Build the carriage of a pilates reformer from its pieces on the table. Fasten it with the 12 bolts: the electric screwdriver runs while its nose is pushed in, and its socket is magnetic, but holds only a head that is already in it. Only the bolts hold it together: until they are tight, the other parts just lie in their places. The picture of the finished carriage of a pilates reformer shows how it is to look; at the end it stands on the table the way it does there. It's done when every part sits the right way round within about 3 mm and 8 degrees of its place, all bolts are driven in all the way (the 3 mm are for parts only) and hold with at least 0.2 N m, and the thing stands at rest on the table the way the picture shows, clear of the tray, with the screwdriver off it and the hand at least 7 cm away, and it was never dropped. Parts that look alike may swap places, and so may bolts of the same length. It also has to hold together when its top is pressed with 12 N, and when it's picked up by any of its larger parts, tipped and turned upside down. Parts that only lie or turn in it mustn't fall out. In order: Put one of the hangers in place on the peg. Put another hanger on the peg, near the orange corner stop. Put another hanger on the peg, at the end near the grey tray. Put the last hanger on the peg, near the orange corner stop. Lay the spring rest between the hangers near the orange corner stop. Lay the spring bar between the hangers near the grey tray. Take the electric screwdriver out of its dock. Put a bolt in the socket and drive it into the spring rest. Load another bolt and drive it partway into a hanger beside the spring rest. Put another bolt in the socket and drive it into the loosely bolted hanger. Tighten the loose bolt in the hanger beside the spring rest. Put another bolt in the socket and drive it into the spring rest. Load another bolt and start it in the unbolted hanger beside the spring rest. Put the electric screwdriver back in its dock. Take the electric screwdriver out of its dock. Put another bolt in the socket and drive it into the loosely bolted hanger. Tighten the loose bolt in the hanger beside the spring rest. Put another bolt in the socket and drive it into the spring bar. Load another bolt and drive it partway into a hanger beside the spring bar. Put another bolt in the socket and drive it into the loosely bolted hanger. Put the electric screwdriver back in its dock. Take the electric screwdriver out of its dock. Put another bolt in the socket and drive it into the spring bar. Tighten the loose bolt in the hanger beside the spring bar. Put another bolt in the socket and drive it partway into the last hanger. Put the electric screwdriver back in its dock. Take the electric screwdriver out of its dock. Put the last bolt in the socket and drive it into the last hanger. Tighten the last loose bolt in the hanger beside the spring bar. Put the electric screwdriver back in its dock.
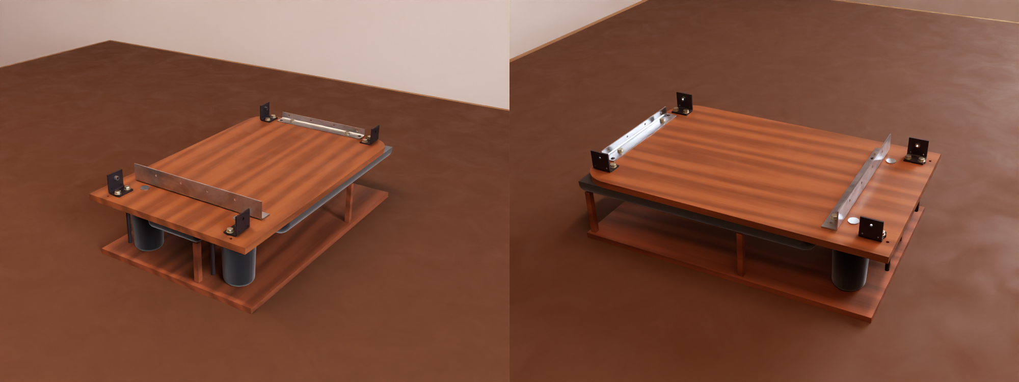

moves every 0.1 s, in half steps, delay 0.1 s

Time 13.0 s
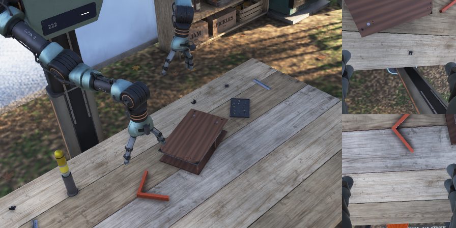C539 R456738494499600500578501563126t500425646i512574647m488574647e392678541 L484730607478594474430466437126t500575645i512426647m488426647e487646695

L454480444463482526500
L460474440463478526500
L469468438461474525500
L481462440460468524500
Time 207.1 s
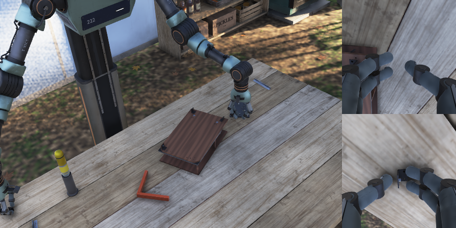C539 R311810496501600501493501400014t500484645i512515647m488515647e327700554 L553786592500600501589500454016t500517645i512484647m488484646e497705644

Rt500505500i500495500m500495500
Rt500505500i500495500m500495500
Rt500505500i500495500m500495500
Rt500505500i500495500m500495500
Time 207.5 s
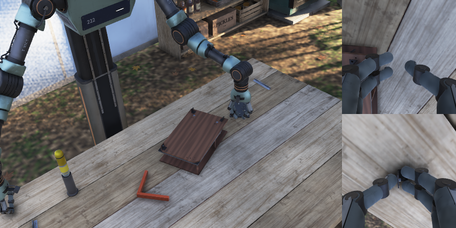C539 R311810496501600501493501400002t500490646i512510647m488510647e327700554 L553786592500600501589500454016t500517645i512484647m488484646e497705644

Rt500505500i500495500m500495500
Rt500502499i500498499m500498499
Rt500503498
Ri500498498m500498498
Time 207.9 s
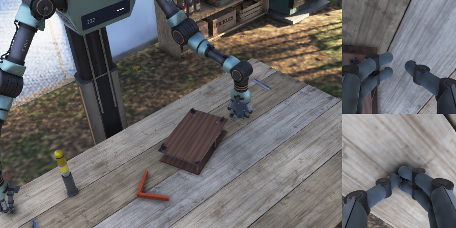C539 R311810496501600501493501400000t500492646i512508647m488508647e327700554 L553786592500600501589500454016t500517645i512484647m488484646e497705644

Rt500504499i500496499m500496499
Rt500504499
hold
hold
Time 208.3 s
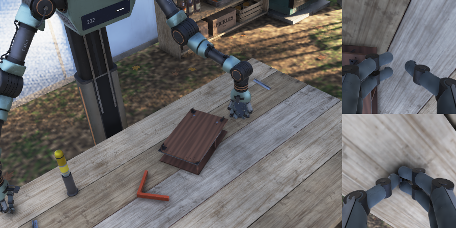C539 R311810496501600501493501400000t500492646i512507647m488507647e327700554 L553786592500600501589500454016t500517645i512484647m488484646e497705644

hold
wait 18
R499494502
R499482502
R501466503
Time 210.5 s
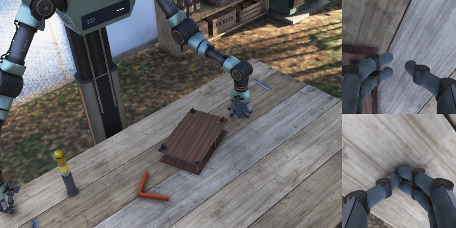C539 R311809496501600501493501400000t500492646i512507647m488507647e325699555 L553787592500600501589500454016t500517645i512484647m488484646e497705644

R509448504500504500500
R522436505500510500500
R547428502500520500500
R570428503501528498500
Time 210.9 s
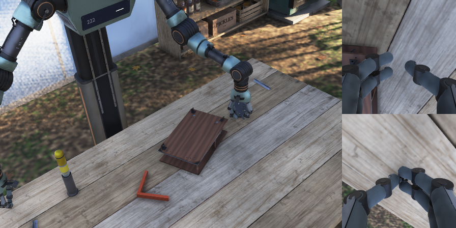C539 R315798496500600501488501401000t500492646i512507647m488507647e311692560 L553786592500600501589500454016t500517645i512484647m488484646e497705644

R585438503501534498500
R592446501501538498500
R593456500500540500500
R596460498500542500500
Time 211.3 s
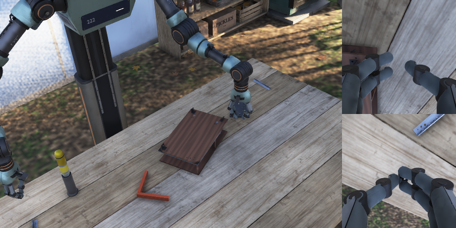C539 R334785496500600501463501407000t500492646i512507647m488507647e309688560 L553786592500600501589500454016t500517645i512484647m488484646e497705644

R597462501500544500500
R597464501498544499500
R597470501499544497500
R595474500501544498500
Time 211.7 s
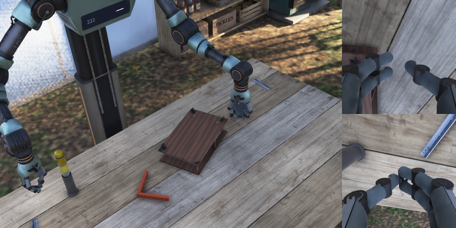C539 R355778495500600500435500424000t500492646i512507647m488507647e316696559 L553786592500600501589500454016t500517645i512484647m488484646e497705644

R598476499500544500500
R598478497500544500500
R600480498500544500500
R598484499500544500500
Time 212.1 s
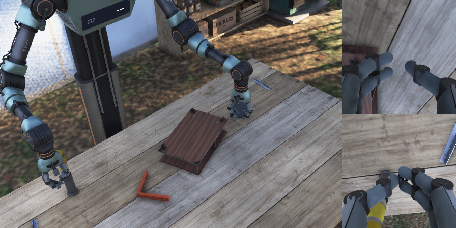C539 R377773494501600500413501450000t500492646i512507647m488507647e333707559 L553787592500600501589500454016t500517645i512484647m488484646e497705644

R600486500500544500500
R601484503500544500500
R602484505500544500500
R599488506499544502500
